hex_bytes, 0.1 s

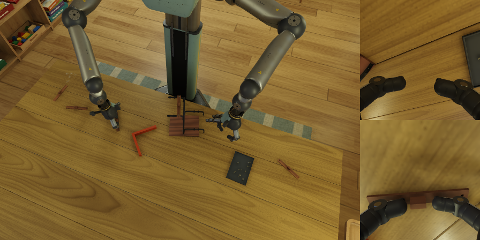R -334 1137 712, 16 98 5, -22 -2 98, 27, tips 0 -24 129, 23 103 129, 0 21 131, -23 102 129. L 214 1040 578, -15 98 -9, 63 3 -78, 31, tips 0 25 129, 23 -103 129, 0 -24 131, -23 -102 129. Base. Camera 1143, 0 85 53, 100 0 0

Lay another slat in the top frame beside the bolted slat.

800800800800800800CE28008008008008008008007E37F2800800800800800800800800800BFA800800800800800800800800800800800800800800800
